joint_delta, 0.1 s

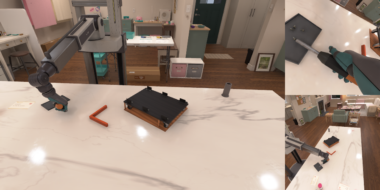R joints 3 75 249 14 -84 -141, 736 -9 12, 32 -21 -93, -64 68 -37, 0, tips 66 96 79, 21 41 87, 5 33 79, -11 32 74, -28 39 72. Torso joints 685. Base. Camera 1411 545 573, -85 -8 -52, -9 100 -1

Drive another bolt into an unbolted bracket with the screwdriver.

R502497497499500497500t499500501i500498494m500500493r500500495l500499497
